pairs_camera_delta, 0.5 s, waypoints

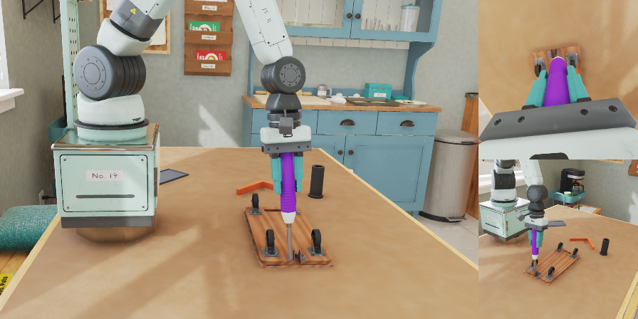R 99 55 891, 6 99 14, -99 7 -10, 32. Camera 453, 4 -96 -26

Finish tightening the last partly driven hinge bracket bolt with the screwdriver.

position x=-20 y=+1 z=+25 rotation rx=-8.5 ry=+1.7 rz=-6.5 grip=-31
